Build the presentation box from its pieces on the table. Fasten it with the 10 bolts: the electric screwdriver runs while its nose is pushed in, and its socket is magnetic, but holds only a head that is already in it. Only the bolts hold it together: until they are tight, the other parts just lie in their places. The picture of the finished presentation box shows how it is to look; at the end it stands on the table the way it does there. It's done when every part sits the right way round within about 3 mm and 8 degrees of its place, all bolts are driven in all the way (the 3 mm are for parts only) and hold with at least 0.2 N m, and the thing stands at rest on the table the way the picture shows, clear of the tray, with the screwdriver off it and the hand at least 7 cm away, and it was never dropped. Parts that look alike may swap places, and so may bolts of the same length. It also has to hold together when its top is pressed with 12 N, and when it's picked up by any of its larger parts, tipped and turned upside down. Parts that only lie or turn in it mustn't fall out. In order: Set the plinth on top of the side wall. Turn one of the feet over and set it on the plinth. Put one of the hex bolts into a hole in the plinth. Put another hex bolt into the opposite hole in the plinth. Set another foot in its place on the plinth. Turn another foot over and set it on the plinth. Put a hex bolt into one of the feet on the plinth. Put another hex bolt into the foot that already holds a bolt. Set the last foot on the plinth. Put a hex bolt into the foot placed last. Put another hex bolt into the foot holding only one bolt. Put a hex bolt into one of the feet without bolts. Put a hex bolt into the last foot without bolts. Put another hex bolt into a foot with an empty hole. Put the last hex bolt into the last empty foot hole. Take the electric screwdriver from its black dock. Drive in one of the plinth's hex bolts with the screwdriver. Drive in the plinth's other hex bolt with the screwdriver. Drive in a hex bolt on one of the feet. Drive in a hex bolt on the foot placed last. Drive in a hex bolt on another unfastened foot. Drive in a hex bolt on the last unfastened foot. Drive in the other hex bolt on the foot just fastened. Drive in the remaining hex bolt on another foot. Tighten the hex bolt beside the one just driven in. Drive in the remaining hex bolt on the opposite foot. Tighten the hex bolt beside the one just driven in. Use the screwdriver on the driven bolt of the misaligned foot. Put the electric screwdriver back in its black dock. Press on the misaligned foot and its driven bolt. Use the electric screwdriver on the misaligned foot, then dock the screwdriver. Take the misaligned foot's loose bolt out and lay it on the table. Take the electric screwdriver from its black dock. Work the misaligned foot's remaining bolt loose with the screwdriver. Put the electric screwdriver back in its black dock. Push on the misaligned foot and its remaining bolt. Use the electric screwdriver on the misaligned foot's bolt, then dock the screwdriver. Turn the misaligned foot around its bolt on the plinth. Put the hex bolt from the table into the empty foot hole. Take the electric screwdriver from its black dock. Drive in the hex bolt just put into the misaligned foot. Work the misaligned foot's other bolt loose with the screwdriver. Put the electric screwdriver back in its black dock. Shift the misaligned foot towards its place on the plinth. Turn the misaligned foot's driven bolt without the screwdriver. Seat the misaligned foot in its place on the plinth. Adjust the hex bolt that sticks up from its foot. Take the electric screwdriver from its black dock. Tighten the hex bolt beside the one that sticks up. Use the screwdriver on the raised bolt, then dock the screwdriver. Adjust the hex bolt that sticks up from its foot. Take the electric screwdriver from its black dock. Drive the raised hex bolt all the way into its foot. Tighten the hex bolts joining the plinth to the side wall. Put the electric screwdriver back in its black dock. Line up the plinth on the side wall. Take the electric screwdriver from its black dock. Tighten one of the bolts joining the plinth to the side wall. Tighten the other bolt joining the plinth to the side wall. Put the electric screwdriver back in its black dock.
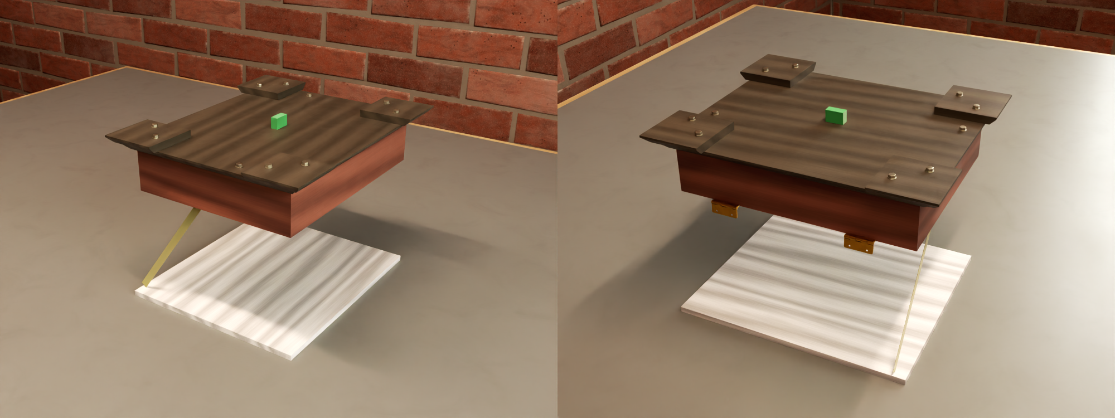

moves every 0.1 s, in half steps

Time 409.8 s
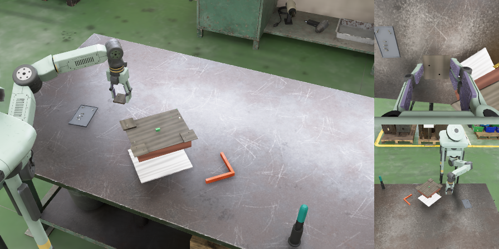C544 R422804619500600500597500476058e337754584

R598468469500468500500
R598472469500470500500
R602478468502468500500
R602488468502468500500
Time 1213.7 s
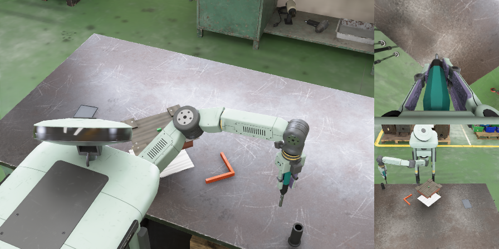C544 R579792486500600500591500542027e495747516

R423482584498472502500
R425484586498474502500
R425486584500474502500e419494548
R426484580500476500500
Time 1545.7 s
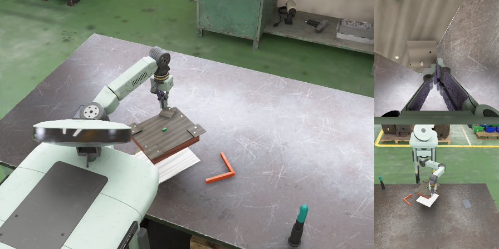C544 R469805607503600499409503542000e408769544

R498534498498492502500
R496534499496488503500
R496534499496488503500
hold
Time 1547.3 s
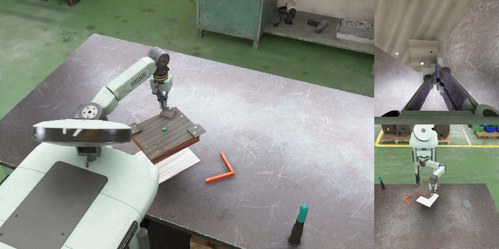C544 R468805606504600500404504529000e407769543

hold
R495534497496496503500
hold
hold
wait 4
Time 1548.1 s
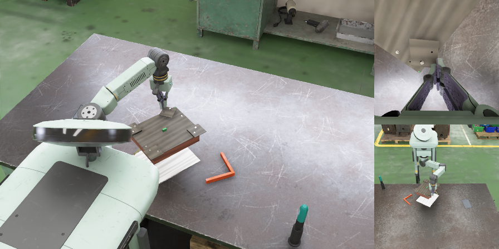C544 R468805606504600500404504527000e406769543

hold
hold
hold
hold
hold
hold
hold
hold
hold
R498532498
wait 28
R498534498
R498536498
hold
hold
hold
hold
hold
hold
hold
hold
hold
hold
hold
R498538498
hold
R498540498
hold
hold
hold
hold
hold
hold
hold
hold
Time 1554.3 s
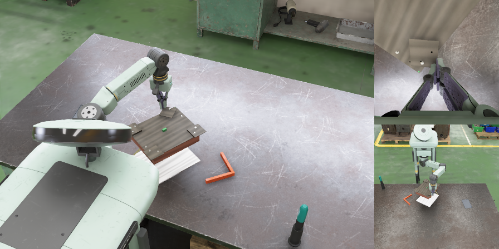C544 R468805606504600500404504526000e406769543

hold
hold
R498542498
hold
hold
R498544498
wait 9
R498546500
hold
R498548498
hold
hold
hold
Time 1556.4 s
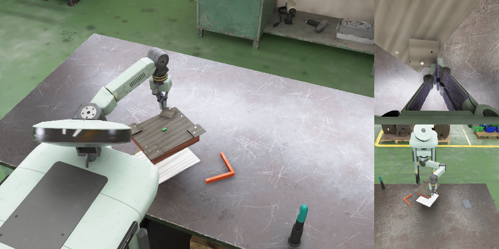C544 R468806606505600500404505526000e406769543

hold
hold
hold
R498548500
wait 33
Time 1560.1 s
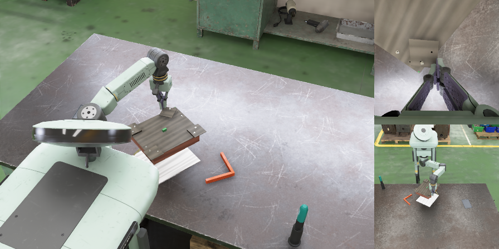C544 R468806606505600500403505526000e406769543

R498548500
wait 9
R498548500497500505500
R498548498497496505500
R498548498497494505500
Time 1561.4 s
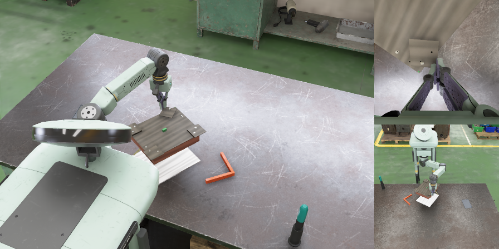C544 R468806606505600500403504525000e406769543

R498548498497492505500
R498548498497492505500
hold
hold
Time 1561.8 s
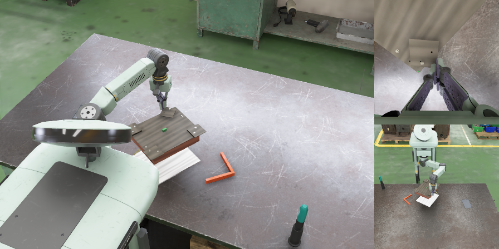C544 R468806606504600500402504521000e406769543

hold
R498548500
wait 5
R498548500497498505500
R498548500497496505500
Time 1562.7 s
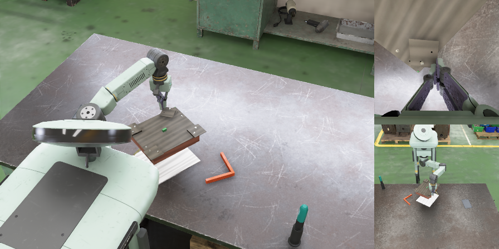C544 R468806606504600500402504520000e406769543

R498548498497494505500
R498548498497492505500
hold
hold
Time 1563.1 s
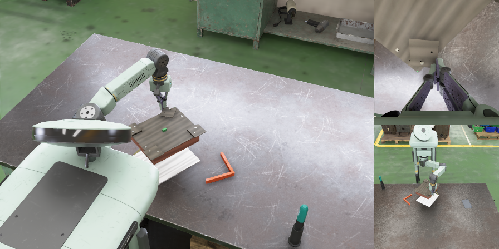C544 R468806605504600501401504517000e405769543

hold
R498548500496498503500
hold
hold
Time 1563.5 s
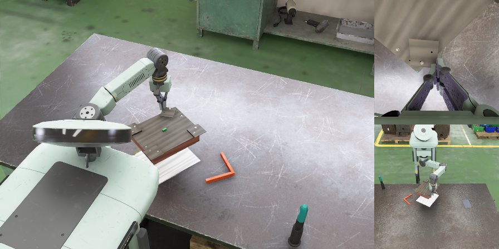C544 R468806605505600500401505516000e405769543

hold
hold
hold
hold
R498548500497498505500
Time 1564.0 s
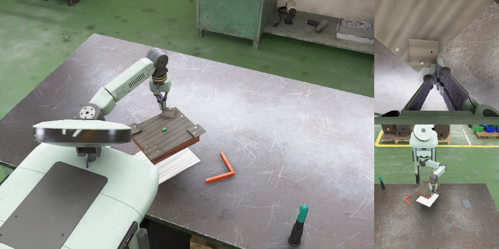C544 R468806605505600500401505515000e405769543

R498548500497496505500
R498548498497492505500
R498548498497492505500
R498548498497494505500
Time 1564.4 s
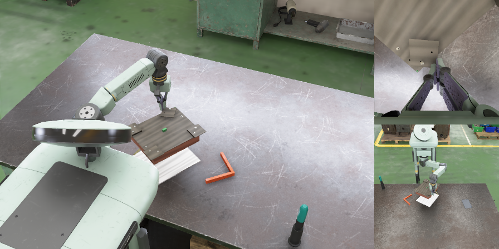C544 R468806605505600501401505512000e405769542

R498548500
hold
hold
hold
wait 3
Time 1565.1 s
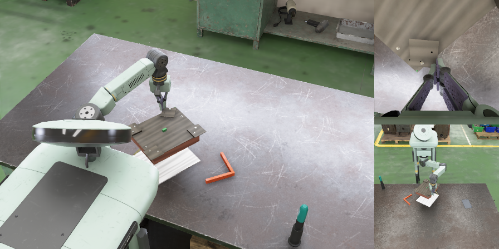C544 R467806605504600500401504510000e405769542

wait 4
R498548500497498505500
R498548500497496505500
R498548498497492505500
R498548498496492503500
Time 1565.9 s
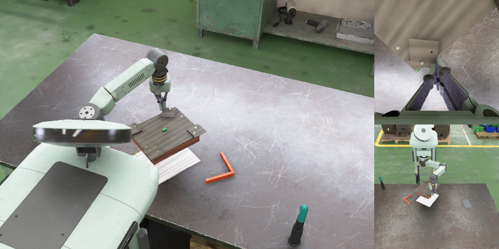C544 R467806605504600501400504508000e405768542

R498548500496494503500
R498548500
hold
hold
hold
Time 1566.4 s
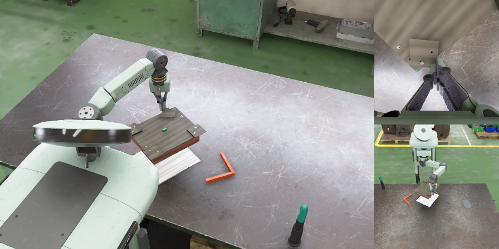C544 R467806604505600500400505506000e404769542

hold
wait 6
R498548500497498505500
R498548500497496505500
R498548498497494505500
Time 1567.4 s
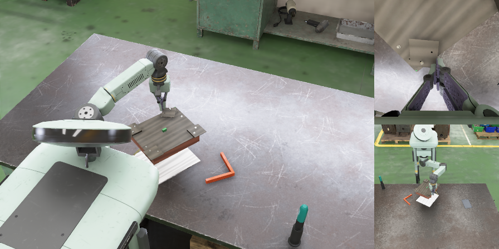C544 R467806604505600500400505504000e404769542

R498548498497492505500
R498548498497492505500
hold
hold
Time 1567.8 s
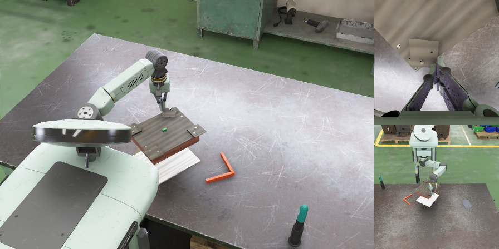C544 R467806604505600501400505500000e403768542

hold
hold
hold
hold
hold
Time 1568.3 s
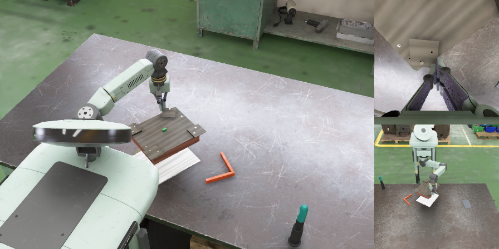C544 R467806604505600501400505500000e403768542

hold
hold
hold
hold
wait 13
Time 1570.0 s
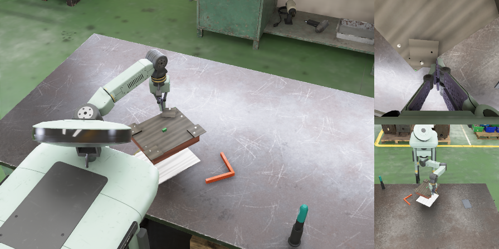C544 R467806604505600501400505499000e403768542

hold
hold
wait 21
R498546502
R498544502
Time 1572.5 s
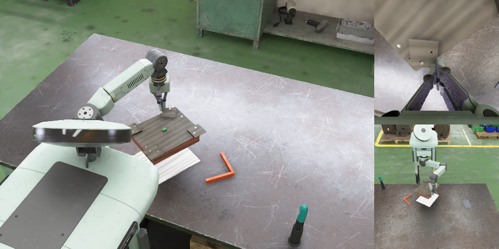C544 R467806604505600500400505499000e403768542

R498540502
R498536502
R498532502
R500526502
R500522502
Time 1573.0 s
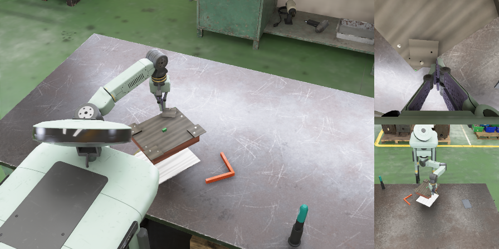C544 R467805604504600500400504500000e404768542

R500518502
R498514500
R498508500
R498502500
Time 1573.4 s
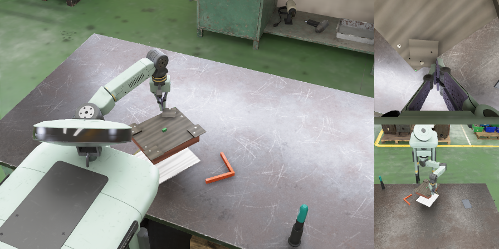C544 R467805604504600500400504500000e404768542

R500496500
R498488500
R500476500
R500500500
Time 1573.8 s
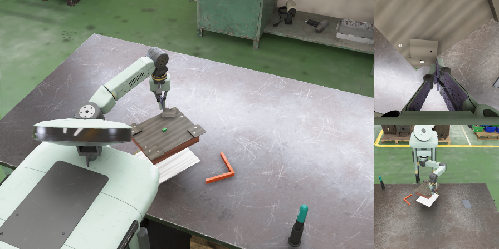C544 R467803604503600499400503500000e405766542

hold
hold
hold
hold
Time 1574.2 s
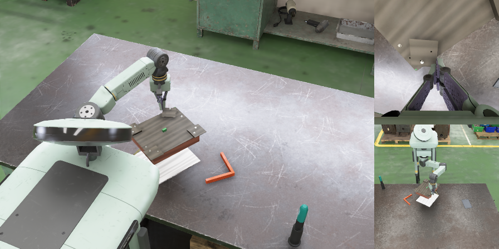C544 R467804604503600499400503500000e405767542

hold
hold
hold
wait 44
R500500500500500500530
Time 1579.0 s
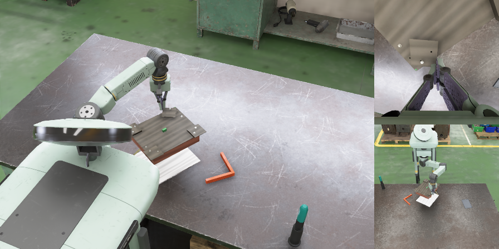C544 R467804604503600499400503500000e405767542

R500494500
R500488500
R502480498500494500500
R504478497500484500540
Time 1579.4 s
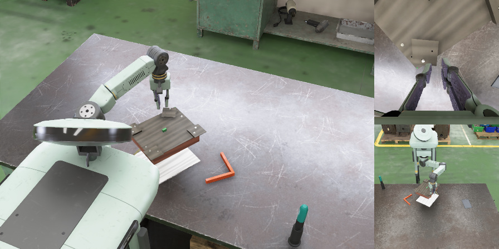C544 R467801604503600499400503497027e405766542

R507484495498464502540
R509490490498446502540
R512496488498432502536
R512498486498422502500
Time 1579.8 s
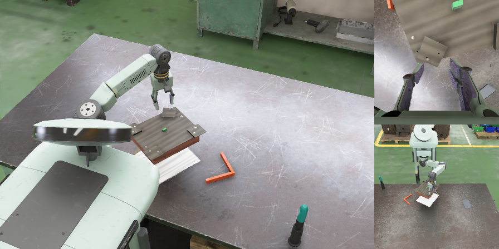C544 R469800602502600499409501458063e406763541

R514500485498416502500
R514502487500416502500
R516502485501416504500
R514502485501416504500
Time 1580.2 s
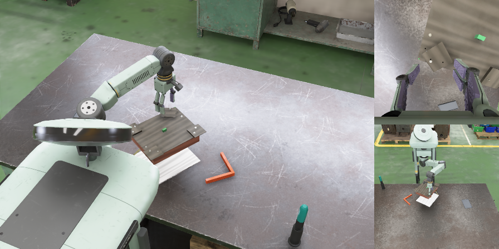C544 R472800598499600499449499414076e407760541

R514500487500424502500
R512502488500432502500
R509502490500450502500
R505502495500468500500
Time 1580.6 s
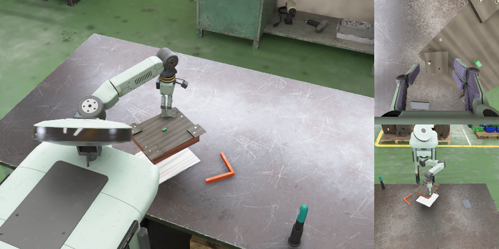C544 R474800596498600499490499401076e408757540

hold
R500502500
R500502500500500500500
hold
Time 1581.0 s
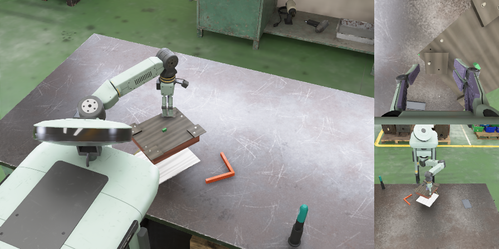C544 R475801596498600499494499400076e408757540

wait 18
R500502500
R500506500
R500514500
R500520500
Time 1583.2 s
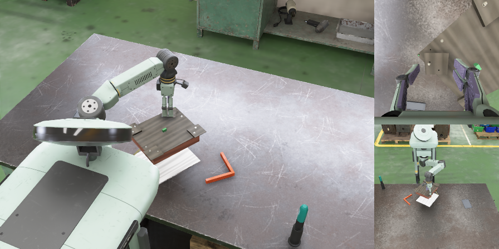C544 R475802596498600499493499400076e408758540

R498520500502500500500
R498518502
R500512502
R500508500
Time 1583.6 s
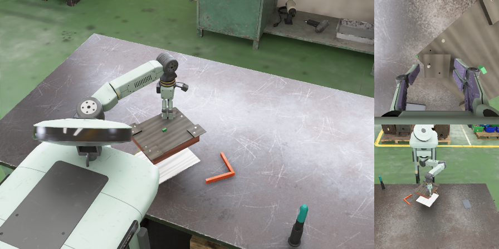C544 R474805596499600500494500400076e406759540

hold
R500502500
R500500500500500500469
hold
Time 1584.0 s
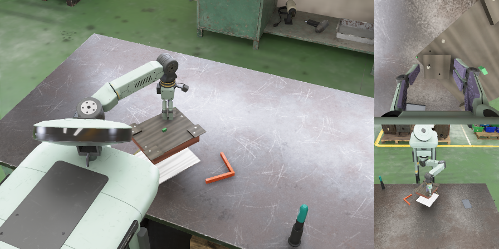C544 R474806596499600500494500400073e406760540

hold
hold
hold
hold
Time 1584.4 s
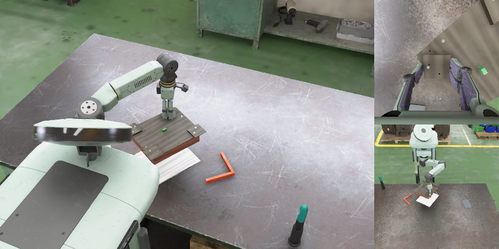C544 R474806596498600500494500400059e406759540

hold
hold
hold
hold
hold
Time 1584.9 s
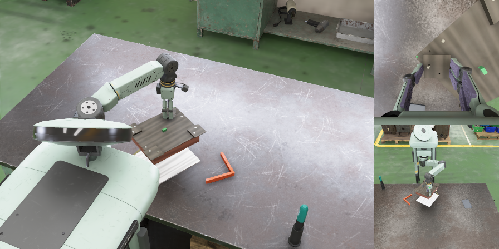C544 R474806596498600500494500400058e406759540

hold
hold
hold
hold
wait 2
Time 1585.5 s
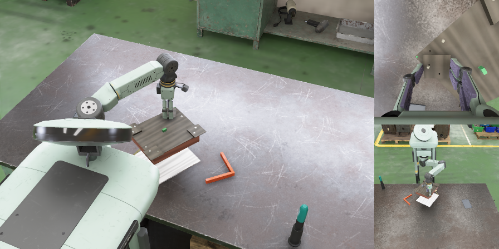C544 R474806596498600500494500400058e406759540

hold
hold
hold
hold
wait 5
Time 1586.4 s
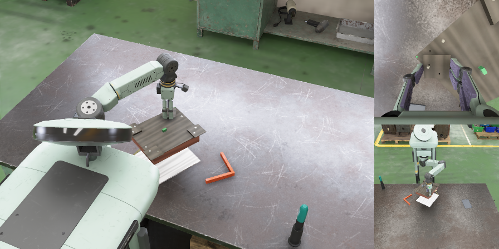C544 R474806596498600500494500400058e406759540

hold
hold
hold
hold
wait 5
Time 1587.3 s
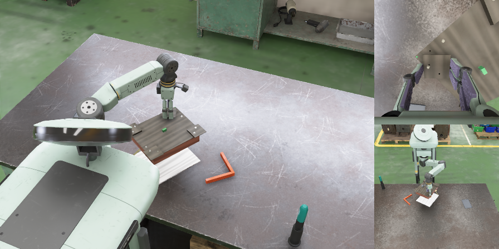C544 R474806596498600500494500400058e406759540

hold
hold
hold
hold
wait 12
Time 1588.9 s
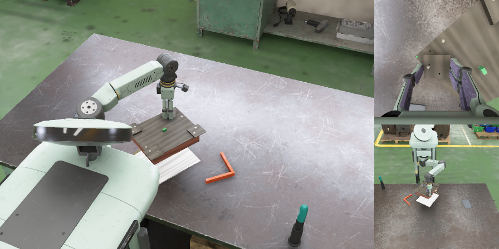C544 R474806596498600500494500400058e406759540

hold
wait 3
R500502500
hold
R502504500
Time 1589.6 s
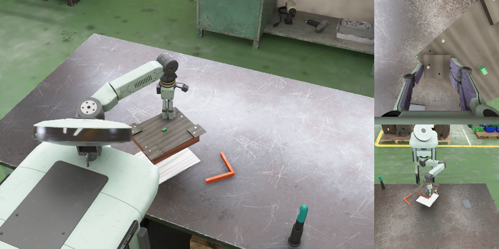C544 R474806596498600500494500400058e406759540

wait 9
R500506500
hold
hold
hold
hold
hold
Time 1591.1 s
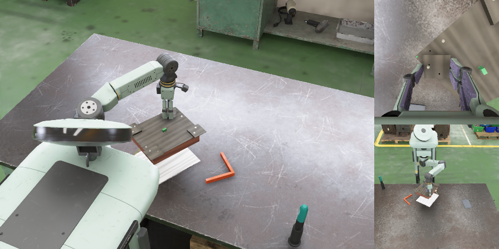C544 R474806596498600500494500400058e406760540

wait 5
R502508500500496500500
R502508500500492500500
R502508500500486500500
R502508500500484500500
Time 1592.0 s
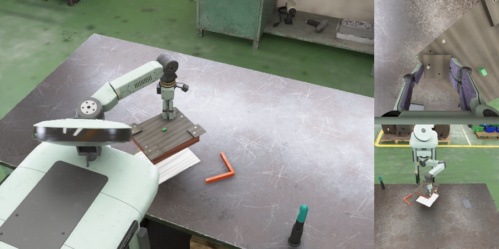C544 R475806596498600500496500400058e406759540

hold
hold
R502508500498496498500
hold
